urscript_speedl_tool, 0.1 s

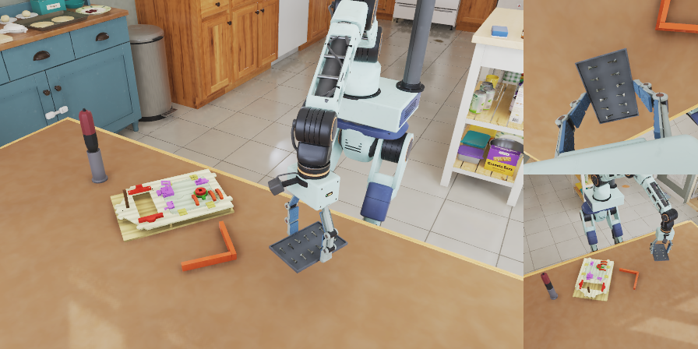R 104 663 760, 1 100 1, -60 0 80, 95. Base. Camera 773, 0 54 84, 100 0 0

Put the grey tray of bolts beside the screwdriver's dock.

speedl(in_tool([0.000, 0.000, 0.000, 0.00, 0.00, 0.00]), a=5)
rq_move(97)
set_base([0.000, -0.012, 0.00])
